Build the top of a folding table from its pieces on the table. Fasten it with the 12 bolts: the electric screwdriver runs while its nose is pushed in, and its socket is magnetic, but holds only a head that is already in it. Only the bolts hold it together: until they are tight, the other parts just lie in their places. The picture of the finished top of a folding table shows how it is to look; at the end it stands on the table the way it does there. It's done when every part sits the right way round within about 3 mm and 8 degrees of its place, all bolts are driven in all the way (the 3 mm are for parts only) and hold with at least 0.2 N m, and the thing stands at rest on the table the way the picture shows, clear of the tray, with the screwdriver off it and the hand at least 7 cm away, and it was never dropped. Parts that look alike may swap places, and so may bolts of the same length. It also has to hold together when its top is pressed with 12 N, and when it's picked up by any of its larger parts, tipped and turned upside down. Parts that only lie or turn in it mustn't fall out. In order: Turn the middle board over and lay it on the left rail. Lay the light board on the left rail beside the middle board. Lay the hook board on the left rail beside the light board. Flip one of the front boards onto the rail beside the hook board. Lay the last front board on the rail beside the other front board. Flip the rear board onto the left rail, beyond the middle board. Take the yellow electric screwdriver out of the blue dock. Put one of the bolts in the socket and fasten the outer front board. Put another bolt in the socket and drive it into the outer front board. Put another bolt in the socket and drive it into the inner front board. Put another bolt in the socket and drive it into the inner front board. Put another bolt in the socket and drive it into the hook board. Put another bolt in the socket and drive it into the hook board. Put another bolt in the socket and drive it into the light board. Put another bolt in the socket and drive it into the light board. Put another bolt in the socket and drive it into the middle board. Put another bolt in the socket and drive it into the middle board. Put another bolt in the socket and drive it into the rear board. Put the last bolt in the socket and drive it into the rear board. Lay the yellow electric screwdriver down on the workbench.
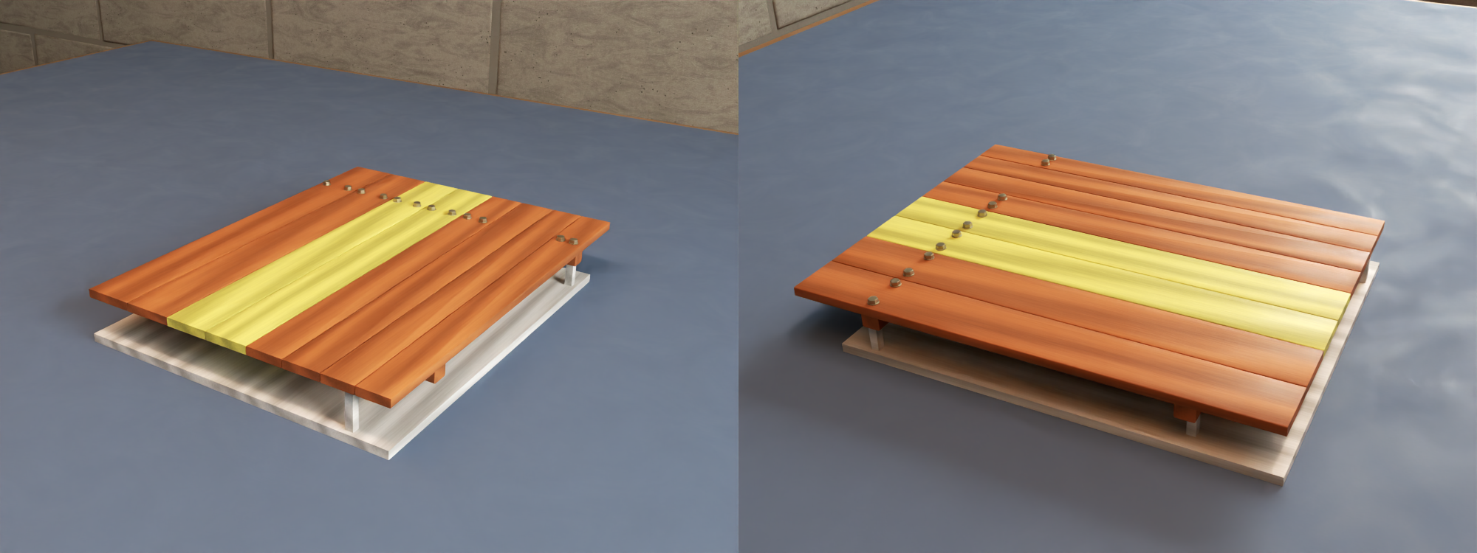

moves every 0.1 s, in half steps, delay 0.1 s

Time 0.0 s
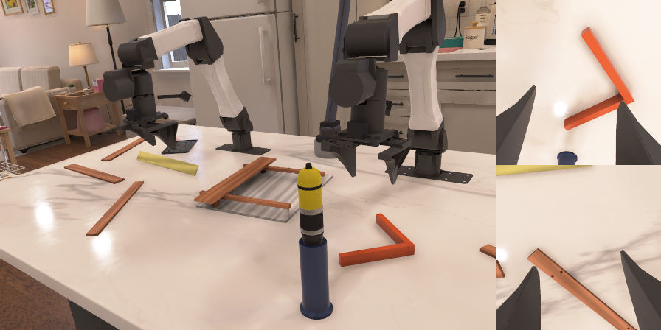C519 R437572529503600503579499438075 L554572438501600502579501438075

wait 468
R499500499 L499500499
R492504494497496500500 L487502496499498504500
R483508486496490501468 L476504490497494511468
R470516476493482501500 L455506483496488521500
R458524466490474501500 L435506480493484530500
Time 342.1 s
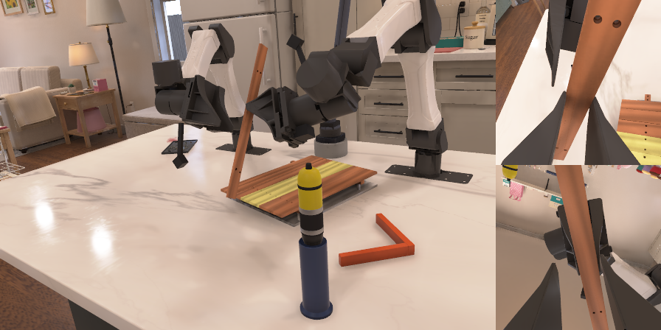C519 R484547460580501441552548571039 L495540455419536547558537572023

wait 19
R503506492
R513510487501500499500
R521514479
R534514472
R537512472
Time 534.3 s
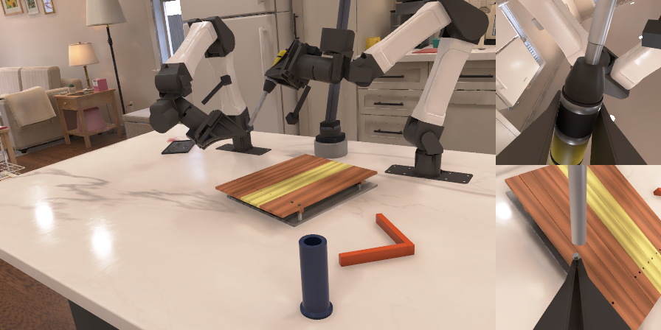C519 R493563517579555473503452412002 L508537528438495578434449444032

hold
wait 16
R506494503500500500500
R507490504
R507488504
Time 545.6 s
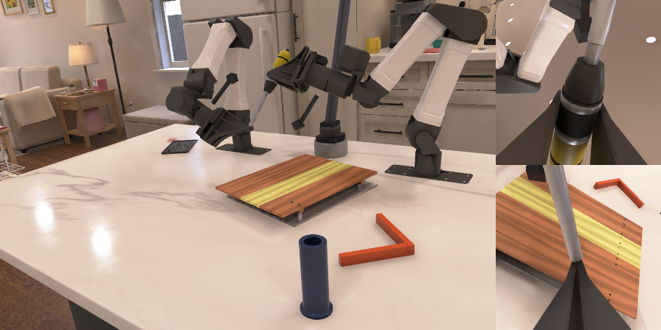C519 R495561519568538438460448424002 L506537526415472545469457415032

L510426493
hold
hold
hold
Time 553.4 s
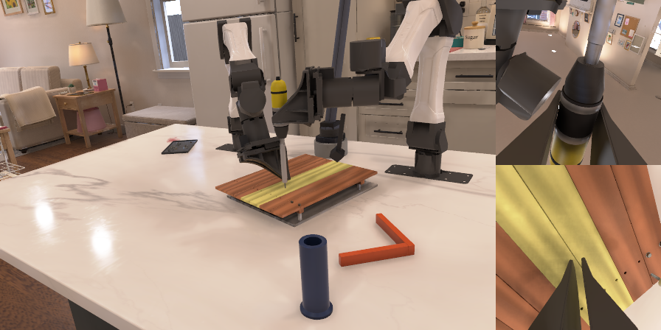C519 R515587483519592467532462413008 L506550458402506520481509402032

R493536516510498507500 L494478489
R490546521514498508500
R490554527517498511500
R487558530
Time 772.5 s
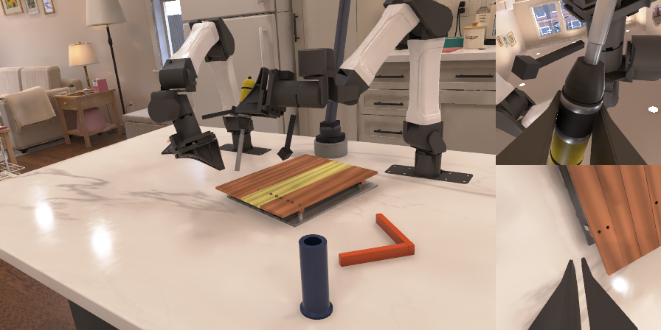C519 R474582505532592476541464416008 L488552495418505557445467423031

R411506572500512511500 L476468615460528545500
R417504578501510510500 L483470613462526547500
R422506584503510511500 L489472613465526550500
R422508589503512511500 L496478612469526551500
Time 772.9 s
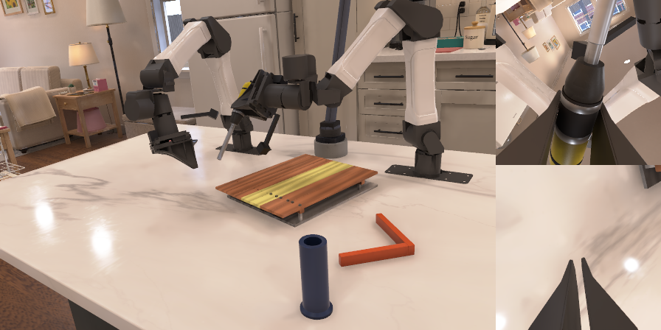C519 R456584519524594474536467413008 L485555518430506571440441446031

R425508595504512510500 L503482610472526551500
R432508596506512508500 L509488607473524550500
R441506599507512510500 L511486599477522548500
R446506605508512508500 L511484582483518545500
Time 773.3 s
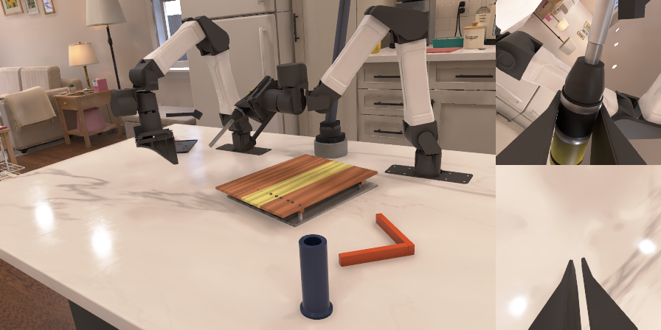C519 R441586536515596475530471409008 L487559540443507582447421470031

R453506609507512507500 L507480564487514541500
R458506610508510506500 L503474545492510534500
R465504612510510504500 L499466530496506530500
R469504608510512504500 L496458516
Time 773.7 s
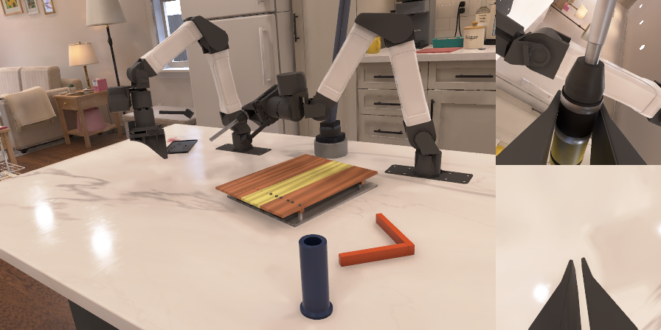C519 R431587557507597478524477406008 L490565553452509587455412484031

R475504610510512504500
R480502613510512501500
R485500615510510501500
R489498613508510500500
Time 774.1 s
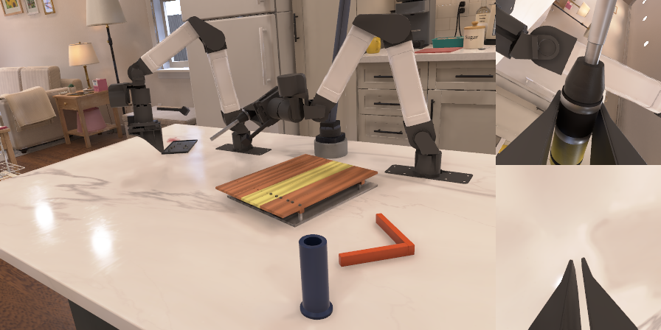C519 R425588578503599484516484403008 L491566555453509588456411485031

R492498613510510499500
R497502610510510499500
R502506603508510497500
R504510586506508497500
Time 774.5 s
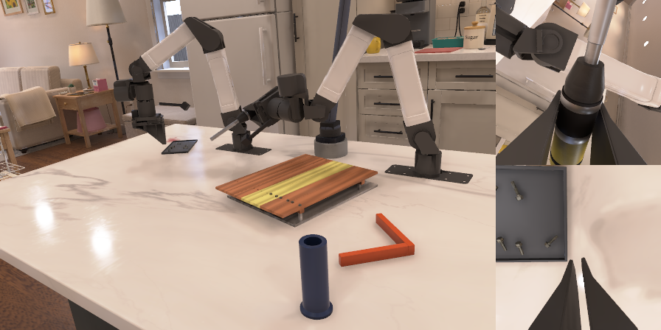C519 R423588600501600490509490401008 L491566555453509588456411485031

R503514568506506497500
R507520549504504496500
R503522534
R501520518
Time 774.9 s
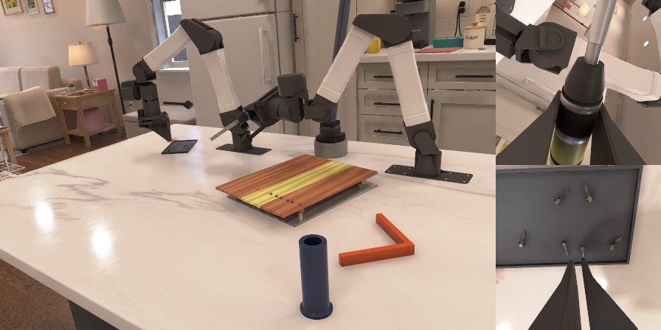C519 R424591614503600493504493400008 L491566555453509588456411485031

R501514507
R503510503501500499500
hold
hold
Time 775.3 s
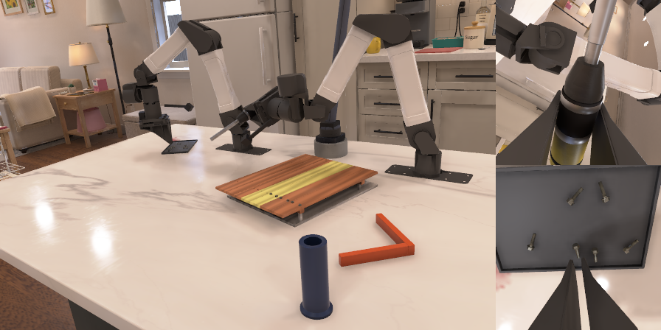C519 R424593616503600494504494400008 L491566555453509588456411485031

R503504503
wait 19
R501508501
R501512501
R500516503
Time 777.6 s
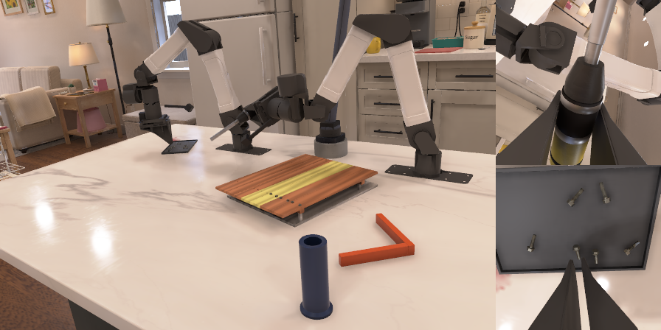C519 R424594616503600494504494400008 L491566555453509588456411485031

R500518503
R501518501
R501516499
R501512501
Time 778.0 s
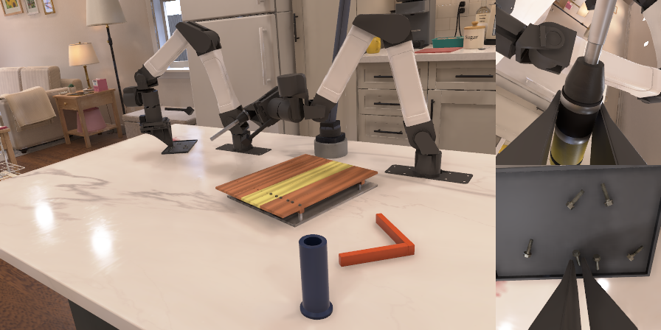C519 R424597616503600494504494400008 L491566555453509588456411485031

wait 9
R500506500
R499508499500500500500
hold
hold
R500506500500500500497
hold
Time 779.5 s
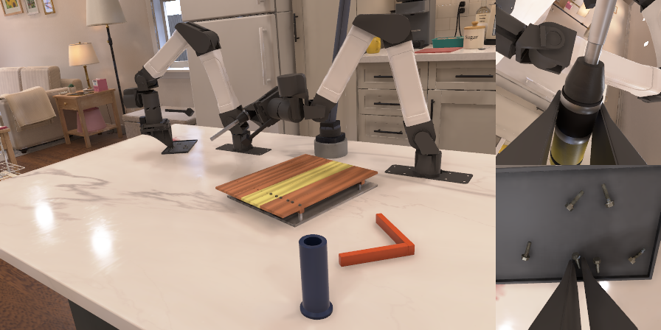C519 R424598616503600494504493400008 L491566555453509588456411485031

hold
R500506497499500499497
hold
hold
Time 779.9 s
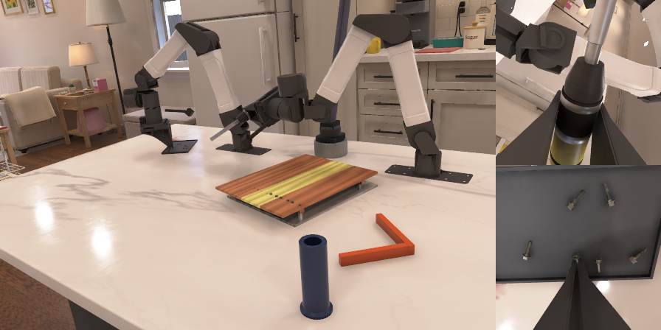C519 R424598616503600494503494400001 L491566555453509588456411485031

R499506499500500500505
hold
hold
hold
R500506497
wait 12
R500504497
R501500499
R500494500
R499488496
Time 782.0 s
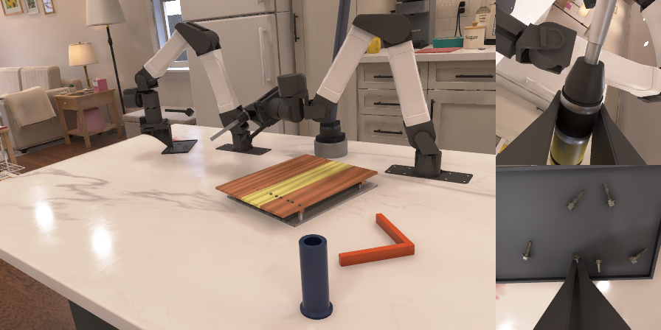C519 R424597616503600494504494400002 L491566555453509588456411485031

R496480490
R494474486497498503500
R493472470493496504500
R494476452489494503500
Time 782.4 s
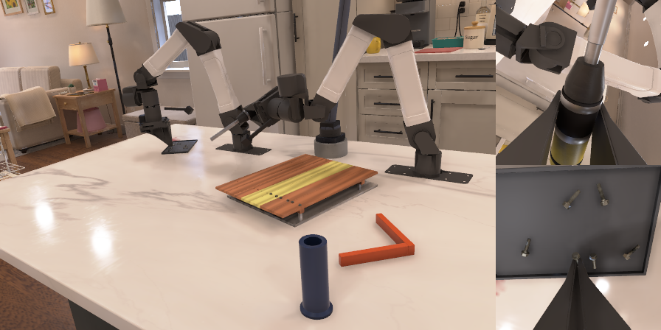C519 R424595614502600496502496400002 L491566555453509588456411485031

R497482429482492501500
R500484409477490500500
R507484394475490500500
R514486384473488496500
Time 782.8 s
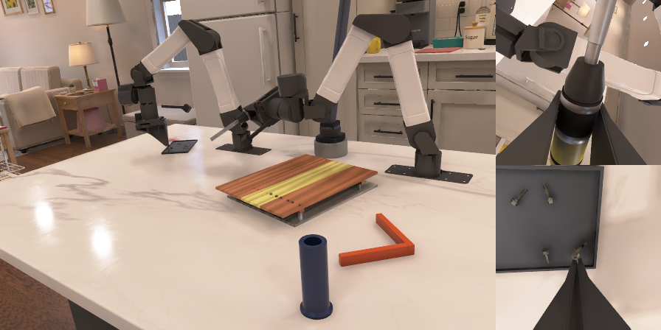C519 R423592602503598482510482402002 L491566555453509588456411485031

R523486381472488492500
R530484383472488492500
R538482388472486489500
R544480391473486487500
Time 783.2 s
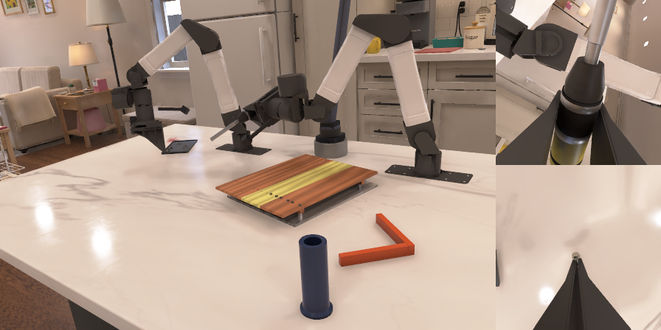C519 R426589579508593465517464408002 L491566555453509588456411485031

R547476397473486484500
R556472401475486483500
R565470407475486480500
R575468411476486479500
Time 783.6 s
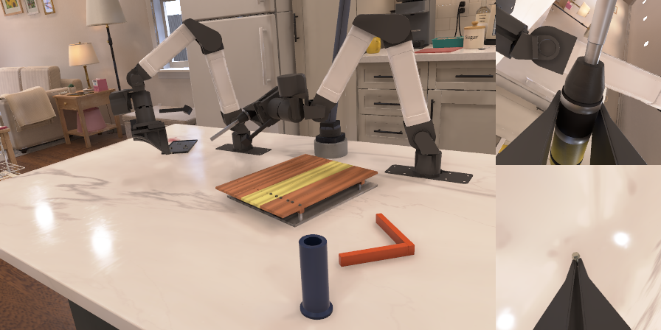C519 R434585558521584450522446419002 L491566555453509588456411485031

R581466419477486477500
R583464431480484477500
R578466445484486479500
R571468458487488482500
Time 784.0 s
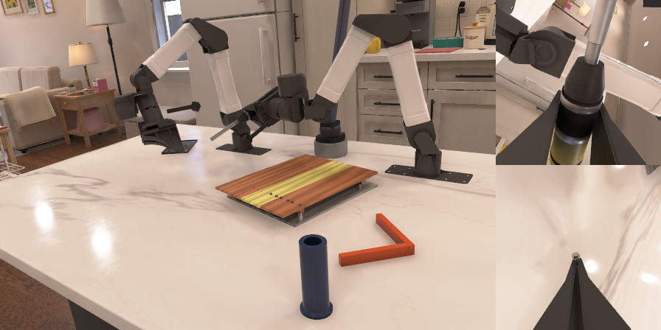C519 R449579542538571440521431431002 L491566555453509588456411485031

R562472474490492484500
R554476486493496487500
R538482496
R525488503
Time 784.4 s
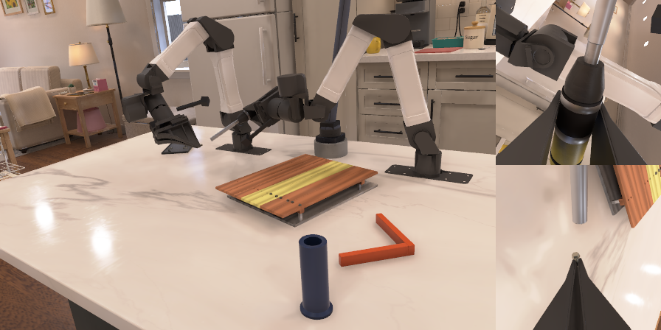C519 R461574536548562438518424437002 L491566555453509588456411485031

R516492504
hold
hold
hold
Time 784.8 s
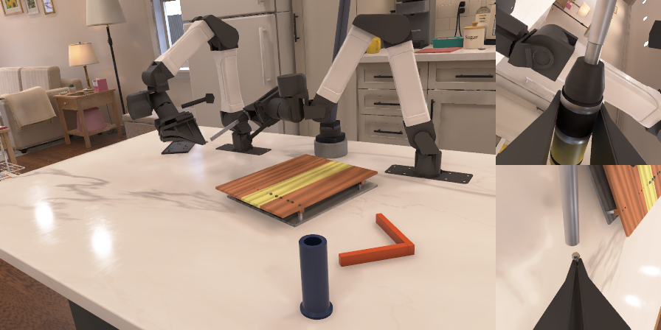C519 R464572536549562438517424437002 L491566555453509588456411485031

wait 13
R504498501
R507500504
R510500507
R511498508
R508498506
R506498506
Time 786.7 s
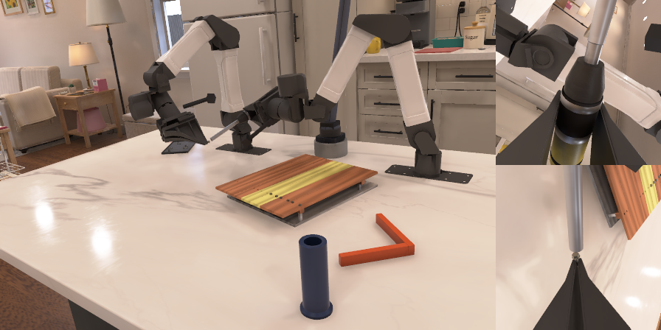C519 R465573537549562438517424437002 L491566555453509588456411485031

R504498504500500500500
hold
hold
hold
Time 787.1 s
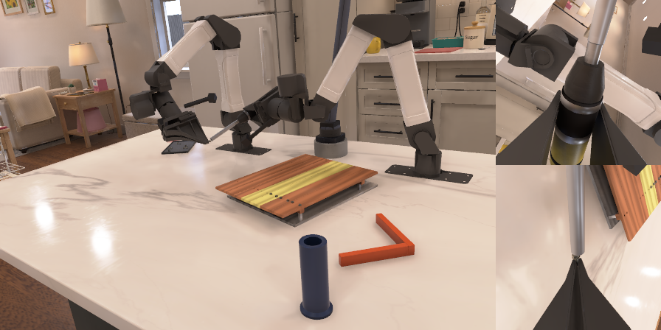C519 R465572538549562438517424437002 L491566555453509588456411485031

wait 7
R506498503
R508496503
R507496504
R507494504500500497500 L489454500501498521500
R511494503503500494500 L487458496501496521500
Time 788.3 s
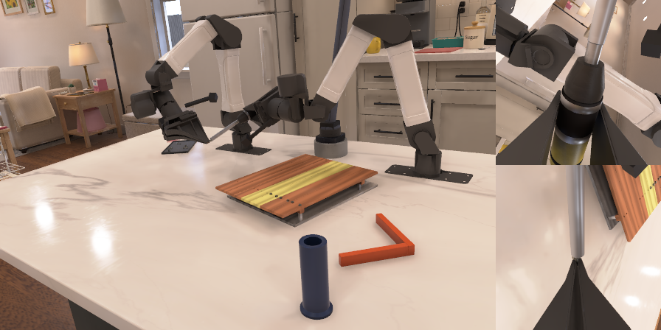C519 R466572538549562438517424438002 L491566555453509588456411485031

R514490500501498493500 L487462499501496518500
R511488500 L489464500
R510486499500500494500 L489466497501496516500
R511484497500500492500 L492470500500498514500
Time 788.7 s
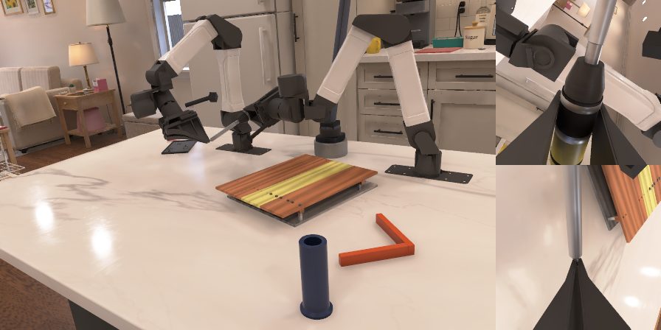C519 R467572538549561438517424438002 L491566555452509587456411485031

L489468494
R513488499501500493500 L487464496501496516500
R513490501 L487462496
hold
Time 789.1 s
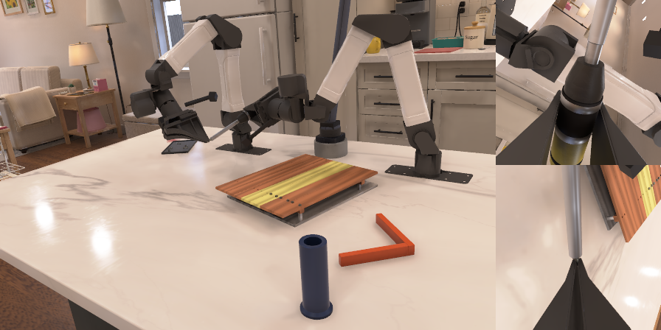C519 R467571537549562438517424438002 L491566554451509587457411486031

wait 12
R513490501503502492500
R514490503506504489500 L487460496503496517500
R513492504508508486500 L486458494
R514492506513512484500 L484456493501496518500
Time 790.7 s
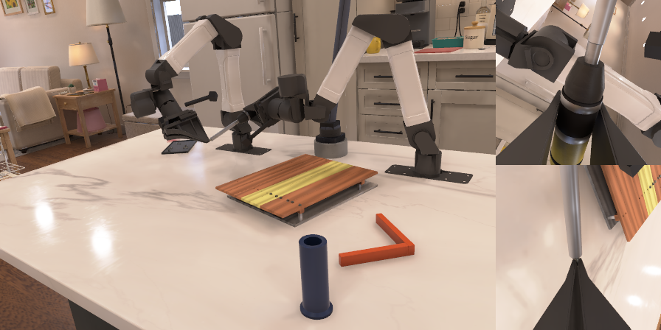C519 R466571537549562439515425436002 L491566554451509587457411485031

R516494504516512484500 L484456493
R517494506516512484500 L484454490499496518500
R516494507520506489500 L483454489497496517500
R517494508523500494500 L483452489493498516500
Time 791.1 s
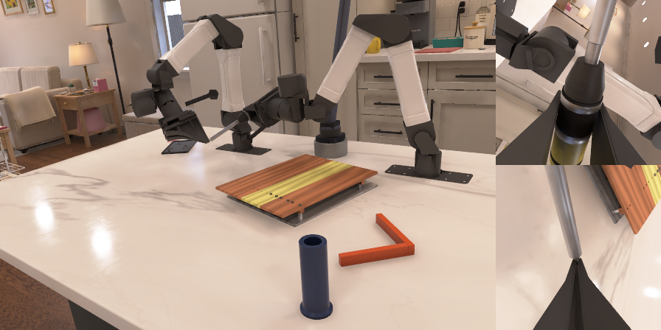C519 R466572538547565440507430429002 L491566554451510587457411486031

R518494507523494500500 L480452489490500516500
R520494508525490503500 L480450489487500516500
R520492508527488504500 L480446489487502516500
R521492510527488501500 L480444489487502516500
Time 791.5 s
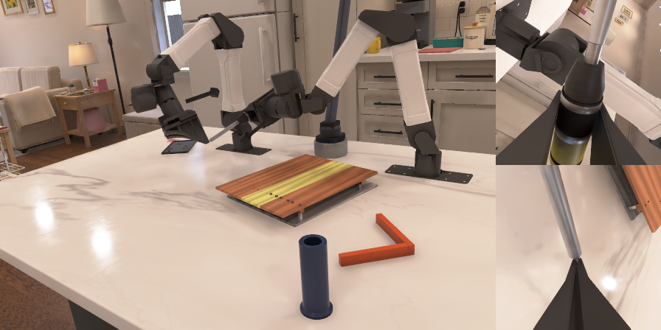C519 R467573538544576453515442420002 L491567554456519588453412496031

R521492510528488500500 L479444490489502517500
R523494511530488499500 L477442492487502518500
R523492511530488501500 L476442493487502518500
R523492511530488501500 L475440492487504518500
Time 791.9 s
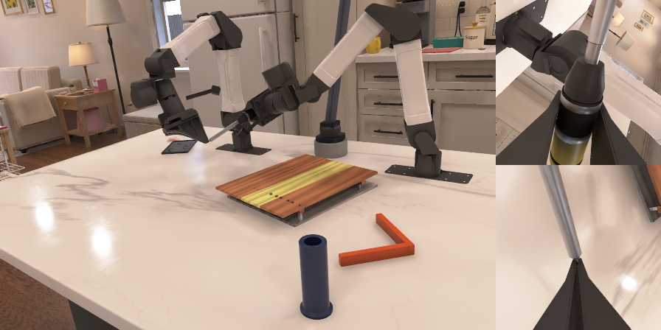C519 R467573538541586469525457413002 L492567554462529588449414506031

R521492513530488501500 L475440492489504520500
R524492513528488500500 L475438494489504520500
R523490514528488500500 L475440494489504520500
R523490514528490500500 L472440494490504521500
